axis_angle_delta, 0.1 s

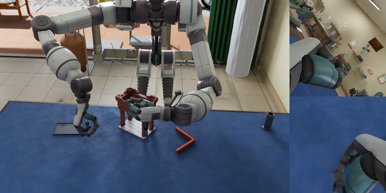R 718 -278 806, 5 62 -78, 47 -71 -53, 0, tips 24 52 132, 28 67 135, 9 54 86. L 796 -92 1053, -51 -86 4, -86 50 -7, 0, tips 46 -80 126, 30 -52 79, 7 -50 80. Base. Camera 1868 71 1803, -83 -7 -55, -8 100 0

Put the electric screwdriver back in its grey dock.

right position: -0.7 -1.1 -0.3; rotation: -0.71 0.34 -0.62 5.1; thumb: 0.0 0.2 -0.1; index: 0.0 -0.2 -0.1; middle: 0.0 0.0 -0.1
left position: 0.0 0.0 0.0; rotation: 0.95 -0.12 -0.30 0.4; thumb: -0.1 -0.3 -0.2; index: 0.0 0.1 0.0; middle: 0.0 0.0 -0.2
base: 0.0 0.0 0.0
